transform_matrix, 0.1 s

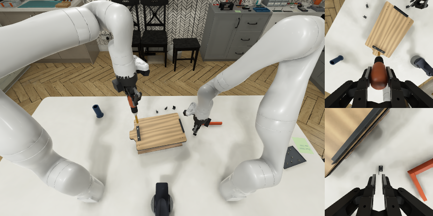R 366 -205 836, 0 0 -100, 85 -53 -1, 14. L 342 123 1124, 0 0 -100, -75 -66 0, 34. Camera -84 -1 1581, 63 -1 -77, -1 -100 0
right matrix: 0.528 0.849 -0.004 0.366 0.849 -0.528 0.003 -0.205 0.000 -0.005 -1.000 0.836; gripper: 0.014
left matrix: 0.658 -0.753 -0.002 0.342 -0.753 -0.658 -0.004 0.123 0.002 0.004 -1.000 1.124; gripper: 0.034

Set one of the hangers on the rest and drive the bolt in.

right matrix: 0.539 0.842 -0.004 0.367 0.842 -0.539 -0.002 -0.204 -0.004 -0.003 -1.000 0.824
left matrix: 0.658 -0.753 -0.002 0.342 -0.753 -0.658 -0.003 0.123 0.001 0.003 -1.000 1.125; gripper: 0.000
